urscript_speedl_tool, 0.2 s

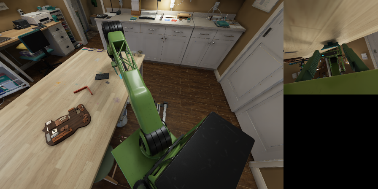R -233 675 853, 40 56 -72, 87 0 49, 69. Base. Camera 710, 0 78 63, 100 0 0

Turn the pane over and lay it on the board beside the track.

speedl(in_tool([0.026, -0.001, 0.038, 0.02, -0.02, 0.00]), a=5)
rq_move(84)
set_base([0.000, 0.000, 0.00])
